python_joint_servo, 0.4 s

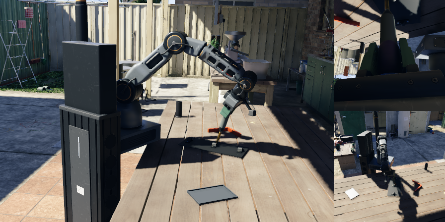R joints 66 38 83 22 86 14, 305 -382 193, 16 53 -83, -98 0 -19, 35. Torso joints 467. Base. Camera -1045 -1083 571, 77 59 -25, 62 -79 3
arm.servo_j([1.147, 0.668, 1.452, 0.381, 1.507, 0.253])
arm.gripper.move(0.035)
torso.move(0.467)
base.move(0.000, 0.000, 0.000)

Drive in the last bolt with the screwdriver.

arm.servo_j([1.135, 0.631, 1.465, 0.357, 1.513, 0.252])
arm.gripper.move(0.000)
